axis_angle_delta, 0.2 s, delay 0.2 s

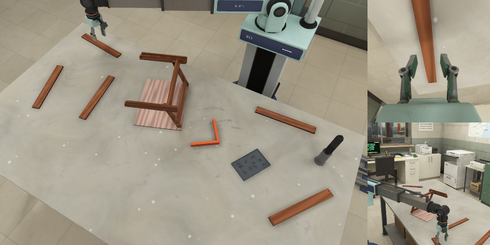R 467 -831 83, 1 1 -100, 98 -21 1, 50. Base. Camera 1376 225 1177, -48 -27 -83, -49 87 0

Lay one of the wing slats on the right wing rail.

position: -1.4 -1.5 -4.6; rotation: -0.10 -0.05 0.99 4.5
